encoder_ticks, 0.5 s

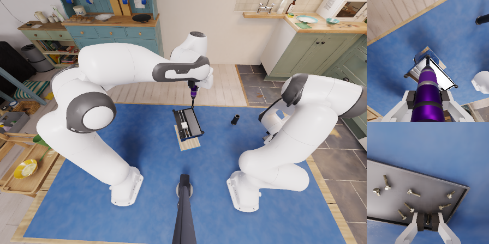R joints -18 24 -15 149 37 10 71, 369 -631 16, 0 0 -100, -65 76 0, 11. L joints 24 7 18 104 -2 70 18, 504 -37 377, 0 -1 -100, -42 -91 1, 37. Camera -89 3 901, 55 2 -83, 4 -100 0
1842,2321,1873,3743,2474,2162,2850,11,2327,2126,2254,3227,2027,2841,2253,37

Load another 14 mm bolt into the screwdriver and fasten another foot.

1842,2320,1873,3743,2474,2162,2850,6,2330,2128,2255,3232,2018,2834,2262,0
